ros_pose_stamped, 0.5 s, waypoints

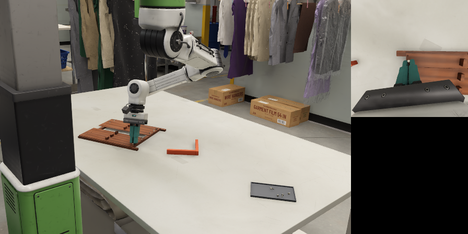R 432 317 29, -21 -16 -96, -59 81 0, 6. Base. Camera -409 -952 644, 61 72 -32, 77 -64 3
pose: {position: {x: 0.4315, y: 0.3174, z: 0.0288}, orientation: {x: 0.308, y: -0.942, z: 0.044, w: 0.128}}
gripper: {position: 0.0061}
base: {forward: 0.0000, left: 0.0000, turn_left: 0.000}

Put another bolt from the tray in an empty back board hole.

pose: {position: {x: 0.4307, y: 0.3169, z: 0.0261}, orientation: {x: 0.308, y: -0.942, z: 0.044, w: 0.128}}
gripper: {position: 0.0001}
base: {forward: 0.0002, left: 0.0000, turn_left: 0.000}
